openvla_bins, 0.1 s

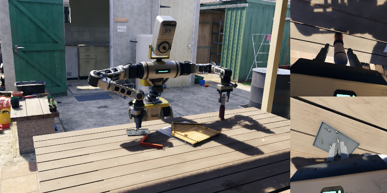R -42 192 1738, -3 97 25, 57 -19 80, 13. L 582 31 2013, -4 96 28, -91 8 -40, 58. Base. Camera 666, 3 -97 -25

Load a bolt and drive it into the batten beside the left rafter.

128 128 128 128 128 128 29 128 129 128 128 128 128 134 128 128 128
